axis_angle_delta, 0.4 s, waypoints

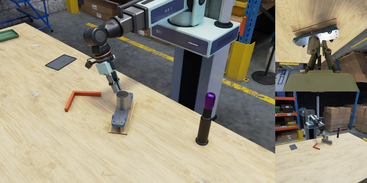R 559 53 111, -12 34 -93, -95 -32 0, 6. Base. Camera 1170 742 753, -59 -56 -58, -69 73 0

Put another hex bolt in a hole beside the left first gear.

position: 0.2 0.1 -2.7; rotation: 0.49 -0.51 0.71 0.7; gripper: 0.0
